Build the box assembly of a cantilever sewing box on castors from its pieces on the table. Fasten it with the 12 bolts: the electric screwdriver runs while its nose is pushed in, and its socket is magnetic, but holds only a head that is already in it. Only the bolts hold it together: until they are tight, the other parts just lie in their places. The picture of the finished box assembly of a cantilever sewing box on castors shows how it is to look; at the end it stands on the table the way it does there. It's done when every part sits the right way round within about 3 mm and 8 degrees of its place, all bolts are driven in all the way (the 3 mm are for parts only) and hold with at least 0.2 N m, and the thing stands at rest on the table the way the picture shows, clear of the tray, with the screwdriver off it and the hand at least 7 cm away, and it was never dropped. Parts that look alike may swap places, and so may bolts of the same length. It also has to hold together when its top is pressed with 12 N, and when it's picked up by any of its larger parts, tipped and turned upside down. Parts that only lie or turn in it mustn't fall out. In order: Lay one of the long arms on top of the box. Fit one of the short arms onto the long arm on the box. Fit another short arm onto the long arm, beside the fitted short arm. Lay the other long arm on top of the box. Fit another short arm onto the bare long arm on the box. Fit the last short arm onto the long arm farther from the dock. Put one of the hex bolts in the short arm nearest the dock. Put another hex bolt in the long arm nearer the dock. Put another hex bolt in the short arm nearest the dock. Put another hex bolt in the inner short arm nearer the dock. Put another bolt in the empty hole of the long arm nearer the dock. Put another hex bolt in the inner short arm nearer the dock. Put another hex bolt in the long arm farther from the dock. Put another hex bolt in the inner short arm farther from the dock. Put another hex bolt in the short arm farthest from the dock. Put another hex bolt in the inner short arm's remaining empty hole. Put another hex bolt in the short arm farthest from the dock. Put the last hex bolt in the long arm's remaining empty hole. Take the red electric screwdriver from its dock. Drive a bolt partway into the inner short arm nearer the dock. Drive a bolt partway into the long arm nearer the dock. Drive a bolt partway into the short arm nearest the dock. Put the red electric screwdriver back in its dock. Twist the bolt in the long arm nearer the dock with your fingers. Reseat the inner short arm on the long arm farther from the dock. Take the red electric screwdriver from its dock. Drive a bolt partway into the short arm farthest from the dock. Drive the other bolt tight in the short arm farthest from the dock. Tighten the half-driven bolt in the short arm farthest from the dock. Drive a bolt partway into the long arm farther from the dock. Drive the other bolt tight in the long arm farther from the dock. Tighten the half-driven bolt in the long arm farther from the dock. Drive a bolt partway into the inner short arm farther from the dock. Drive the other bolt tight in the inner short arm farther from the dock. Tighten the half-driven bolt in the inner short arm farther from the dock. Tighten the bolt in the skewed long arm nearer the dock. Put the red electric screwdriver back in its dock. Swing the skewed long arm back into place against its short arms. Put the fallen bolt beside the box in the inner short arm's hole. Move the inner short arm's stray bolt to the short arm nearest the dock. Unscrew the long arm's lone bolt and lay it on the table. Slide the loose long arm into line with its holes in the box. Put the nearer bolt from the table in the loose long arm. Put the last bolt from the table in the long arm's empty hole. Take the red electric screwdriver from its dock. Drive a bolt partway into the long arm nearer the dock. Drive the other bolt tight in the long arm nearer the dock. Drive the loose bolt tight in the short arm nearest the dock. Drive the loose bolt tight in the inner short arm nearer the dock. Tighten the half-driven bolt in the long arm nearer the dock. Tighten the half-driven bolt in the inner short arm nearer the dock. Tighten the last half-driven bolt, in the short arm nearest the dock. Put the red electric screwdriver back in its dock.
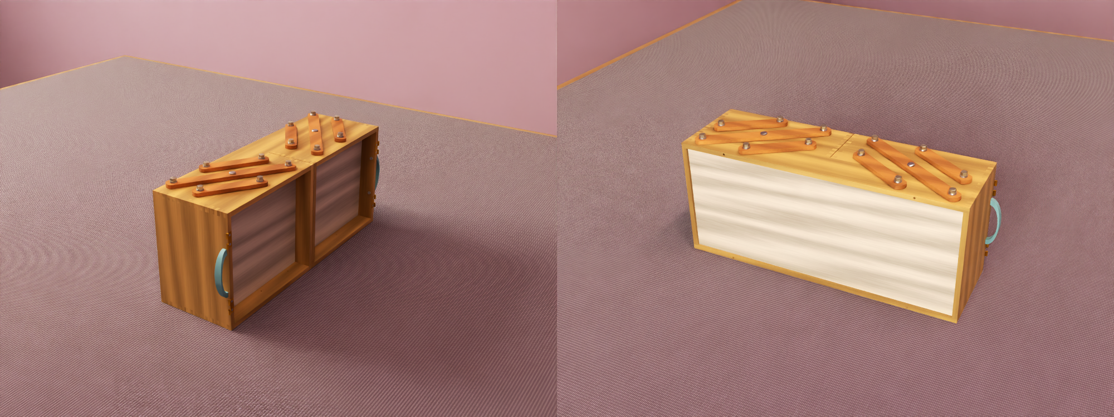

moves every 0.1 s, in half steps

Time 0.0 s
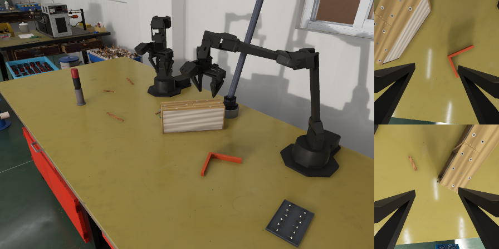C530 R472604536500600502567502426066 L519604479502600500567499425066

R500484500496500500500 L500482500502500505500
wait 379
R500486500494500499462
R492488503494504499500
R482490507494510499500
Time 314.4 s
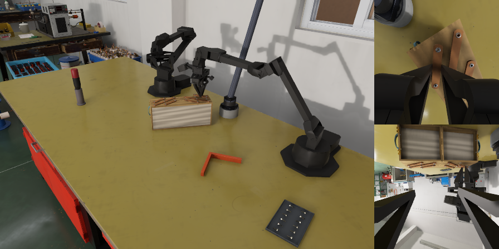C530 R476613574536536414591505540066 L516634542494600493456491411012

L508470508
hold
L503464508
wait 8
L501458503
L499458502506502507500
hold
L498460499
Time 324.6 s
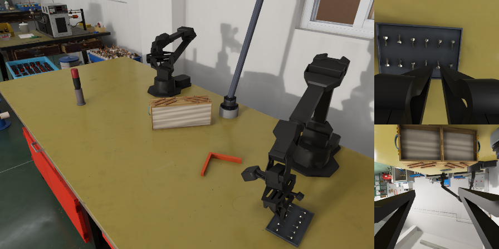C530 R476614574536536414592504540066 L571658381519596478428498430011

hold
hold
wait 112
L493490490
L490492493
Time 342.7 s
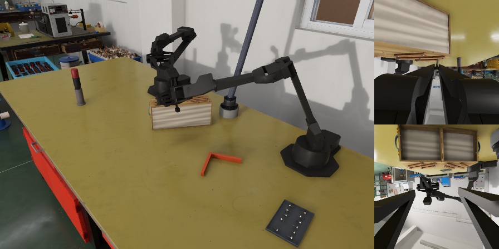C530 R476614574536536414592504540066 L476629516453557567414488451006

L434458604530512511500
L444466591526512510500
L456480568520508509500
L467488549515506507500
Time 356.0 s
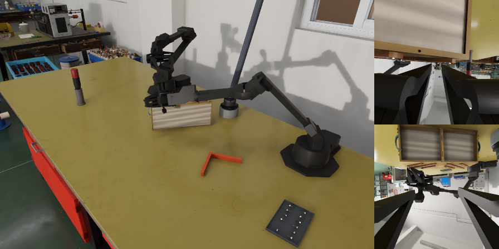C530 R476614574536536414592504540066 L465636532458546578410493456015

L514420469500498511500
L523418453496496509496
L533426436490494509500
L545436419486492507500
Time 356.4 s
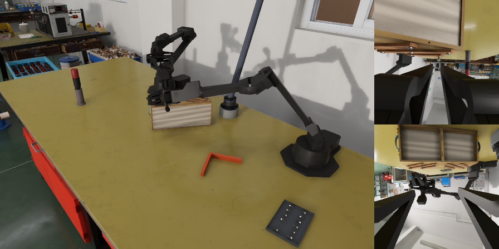C530 R476614574536536414592504540066 L469632526457550576411491455011

L556448404480490506500
L566458391474488504500
L574464384471486502500
L579468377469484501500
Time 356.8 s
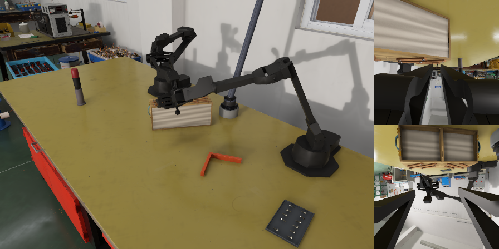C530 R476614574536536414592504540066 L480632510455561565413487452011

L583472377470484500500
L586476376470484498500
L588480377471486496500
L589482378469486495500
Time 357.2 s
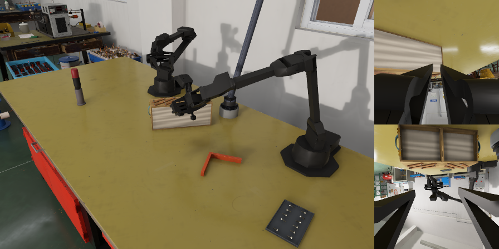C530 R476614574536536414592504540066 L494633491454573550416483448011

L589482378470486493500
L589482378470486493500
L587486379471486491500
L586490381470486489500
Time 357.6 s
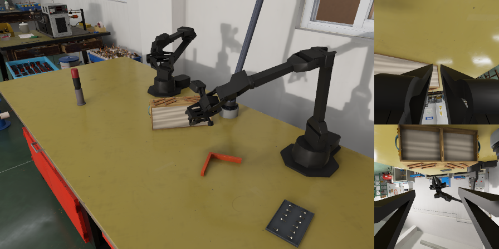C530 R476614574536536414592504540066 L508634472457583534419480446011

L586494381471488487500
L588496382471488487500
L588498382472488485500
L586500381473488486500
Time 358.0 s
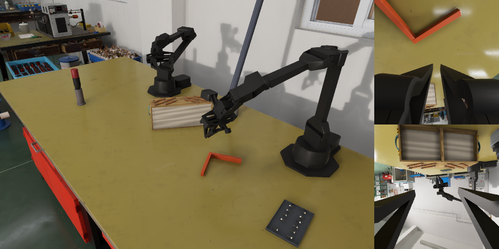C530 R476614574536536414592504540066 L522637454464591518420480444011

L584502384474490484500
L584506384474490484500
L584510384473492481500
L584514384474492480500
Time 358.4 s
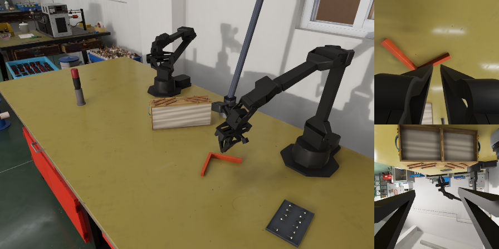C530 R476614574536536414592504540066 L535641436475597504420482443011

L585518383477492479500
L587520383477492477500
L587518383478492475500
L587518383481492474500
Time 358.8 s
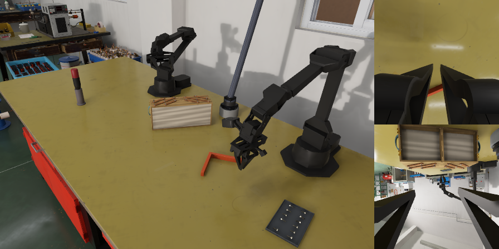C530 R476614574536536414592504540066 L549644418488599492421486441011

L584518384481492474500
L583516384481492474500
L579514386482492477500
L574514388482494477500
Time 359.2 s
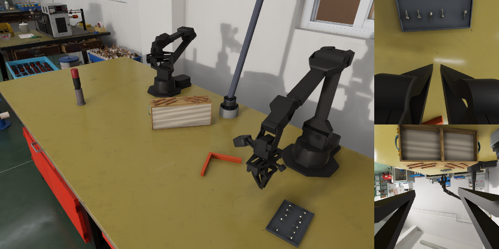C530 R476614574536536414592504540066 L562649401504599483421493439011

L564516395483494479500
L557524407486494483500
L545530428489496486500
L535530446491498490500
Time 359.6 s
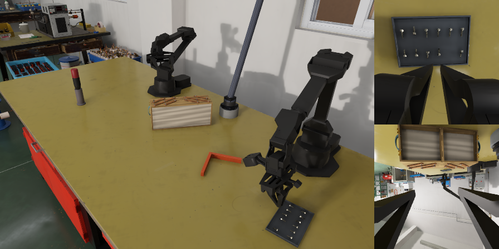C530 R476614574536536414592504540066 L572654390515597479423498437011

L520526465
L512522479496498498500
L505514489498498499500
hold
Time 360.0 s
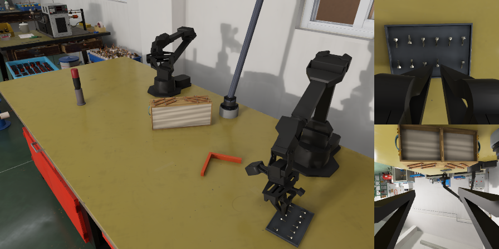C530 R476614574536536414592504540066 L574658386517596477423499437011

hold
hold
L502496496
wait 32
L500500496
L498504495499498502500
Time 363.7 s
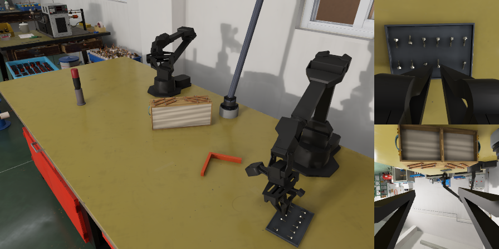C530 R476614574536536414592505540066 L574659386518596477423499437011

L498512495499496502500
L498516495
L498516495498494504500
L500514496
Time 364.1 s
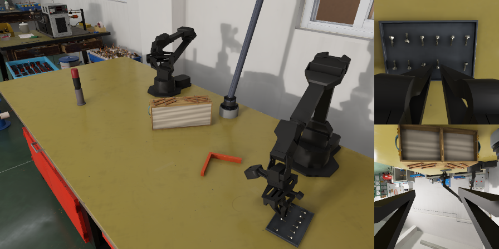C530 R476614574536536414592505540066 L574662386518596478424499435011

L500510496
L502506495
hold
hold
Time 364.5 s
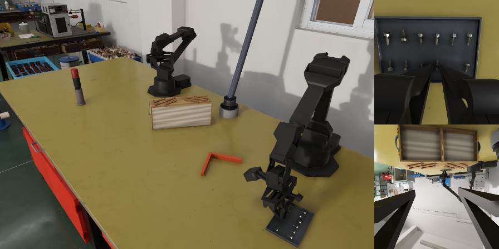C530 R476614574536536414592505540066 L574664386517596478424499435011

L504498495498498499495
hold
hold
L502498496
hold
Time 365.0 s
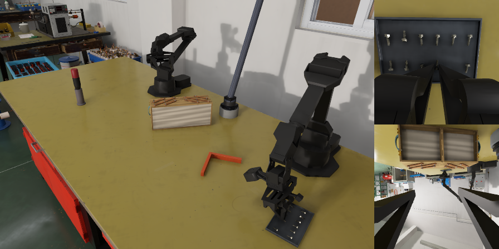C530 R476614574536536414592505540066 L574664386518596478424499435007

L502498496499500502497
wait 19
L500494496
L494482493497500503500
L490470493496500505500
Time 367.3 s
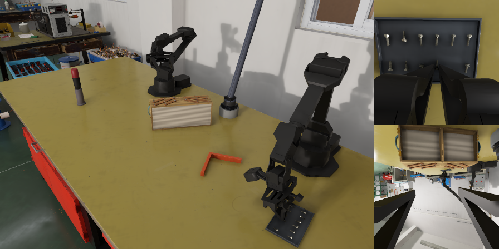C530 R476614574536536414592505540066 L574664386518596478424499435006

L486460496
L479450502494502508500
L470446513495504511500
L460446530498504514500
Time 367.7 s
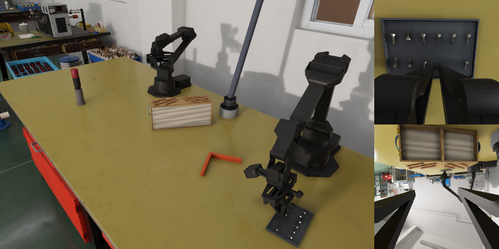C530 R476614574536536414592505540066 L573660387517596478424498435006

L448450549501504518500
L438454566505504522500
L427460586508504526500
L419462598509504528500
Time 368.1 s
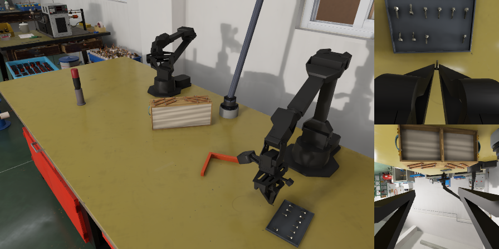C530 R476614574536536414592505540066 L565655396508598481424494436006

L414460604510504531500
L409456606512506532500
L405454604513506534500
L403452604516506533500
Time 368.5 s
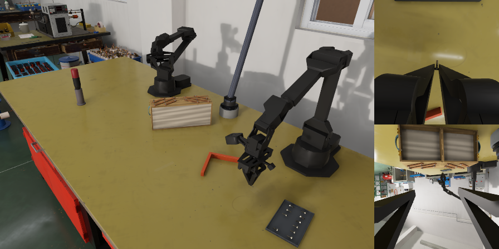C530 R476614574536536414592505540066 L552651412493599489423487437006

L401452605516506533500
L398452606516508533500
L395454609518508532500
L396454611518510532500
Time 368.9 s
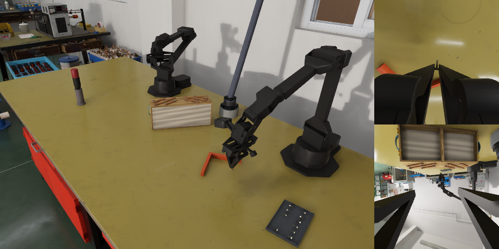C530 R476614574536536414592505540066 L538648429479598499423483439006

L400456611521510531500
L402460612523510528500
L405460611524510526500
L406458612524512526500
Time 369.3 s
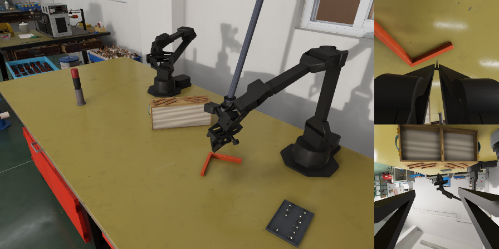C530 R476614574536536414592505540066 L526644445468594511422481440006

L406454612525512527500
L406454612525512527500
L404452613526512525500
L403452614529512524500
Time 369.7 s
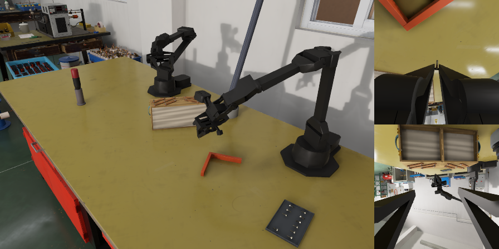C530 R476614574536536414592505540066 L511639464458587527421480443006

L405450615530512522500
L407450614530512522500
L407450616530514520500
L406452618530514520500
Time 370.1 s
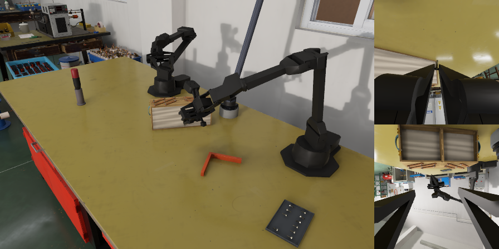C530 R476614574536536414592505540066 L498635481454577543418482445006

L404452622531514518500
L408452623534514517500
L409450619535516515500
L411450616535516515500
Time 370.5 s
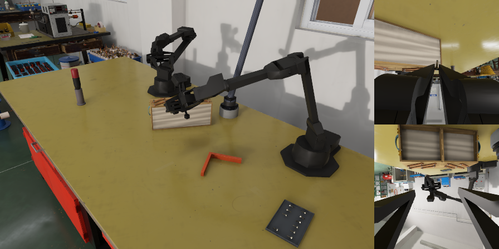C530 R476614574536536414592505540066 L484631499453566559416485448006

L412452614534514513500
L418456610534514513500
L428462603530512511500
L441470588526512510500
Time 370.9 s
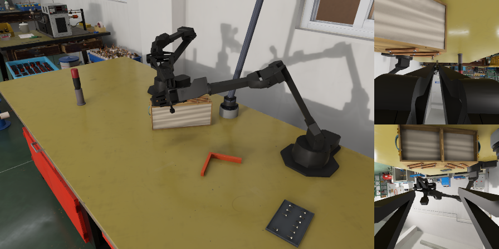C530 R476614574536536414592505540066 L471629515455553572412490453006

L457480566520508509500
L471486546514506508500
L483484529
L490478517505504509500
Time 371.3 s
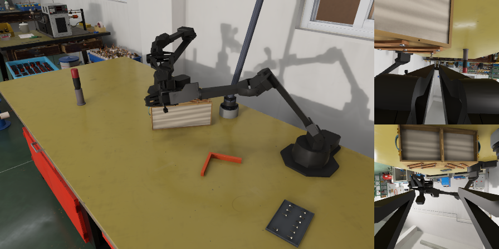C530 R476614574536536414592505540066 L466631523457547577411493455006

L494472513
hold
hold
hold
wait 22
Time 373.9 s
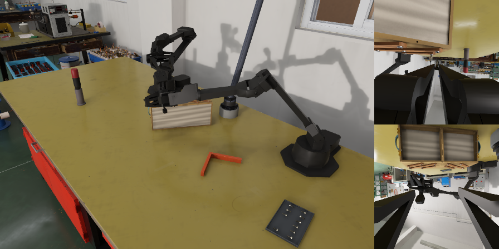C530 R476614574536536414592505540066 L466632524457546578411492456006

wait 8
L498462505503500508500
L499454502502500510500
L499456497
L502460496
L500470496
L500480496502498505500
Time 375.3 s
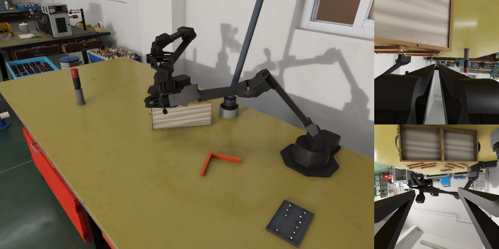C530 R476614574536536414592505540066 L466633524457546578410492456006

L498486495503498503500
L498492495
L497492497
L495492496
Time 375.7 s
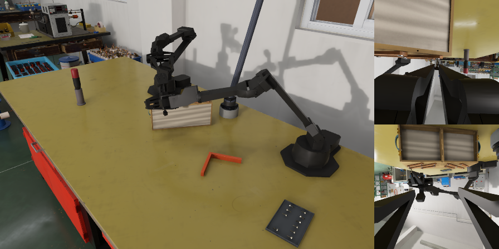C530 R476614574536536414592505540066 L466635524457546578411492456006

hold
hold
L495482496501498503500
hold
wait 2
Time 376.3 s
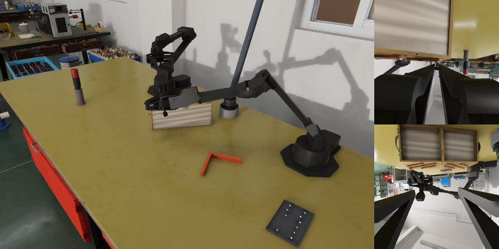C530 R476614574536536414592505540066 L466636524457546578411492456006

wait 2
L497474497
L497462497503498508500
L497452497502500510500
L498446495
hold
